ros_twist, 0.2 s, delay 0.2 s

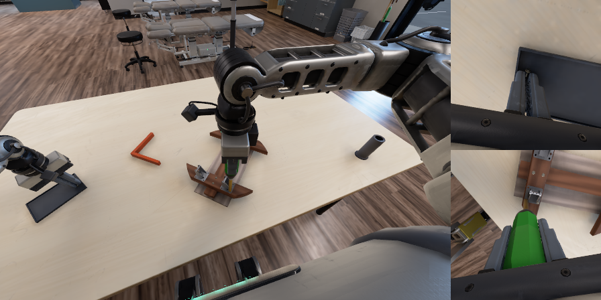R 329 -94 204, 0 1 -100, 97 -26 0, 33. L 514 420 17, 8 -12 -99, -58 81 -14, 4. Base. Head -15 50. Camera 114 -20 522, 62 -17 -77, -26 -97 0

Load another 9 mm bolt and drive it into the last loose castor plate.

right_twist: {linear: {x: 0.002, y: -0.002, z: -0.006}, angular: {x: 0.00, y: 0.00, z: 0.00}}
right_gripper: {position: 0.023}
left_twist: {linear: {x: -0.003, y: -0.005, z: -0.009}, angular: {x: 0.40, y: 0.25, z: 0.00}}
left_gripper: {position: 0.007}
cmd_vel: {linear: {x: 0.000, y: 0.000}, angular: {z: 0.00}}
head: {pan: 0.00, tilt: 0.00}
